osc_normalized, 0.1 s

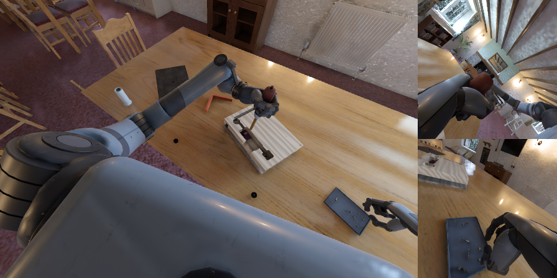R 329 -544 34, -6 23 -97, 97 25 0, 1, tips 17 34 108, 25 59 109, 6 44 75, -13 40 66. L 408 -55 311, -91 -42 3, -42 91 -2, 0, tips 38 -59 105, 24 -36 71, 6 -35 70, -12 -32 65. Base. Head 21 62. Camera 110 23 648, 43 17 -88, 36 -93 0

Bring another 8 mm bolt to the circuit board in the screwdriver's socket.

[-0.014, 0.029, -0.039, 0.002, -0.006, -0.017, 0.99, 0.000, 0.000, 0.000, 0.000, 0.000, 0.000, 0.000, 0.000, 0.000, 0.000, 0.000, 0.000, 0.000, 0.000, 0.000, 0.000, 0.000, 0.000, 1.00, 0.000, 0.000, 0.000, 0.000, 0.000, 0.000, 0.000, 0.000, 0.000, 0.000, 0.000, 0.000, 0.000, 0.000, 0.000, 0.000, 0.000]
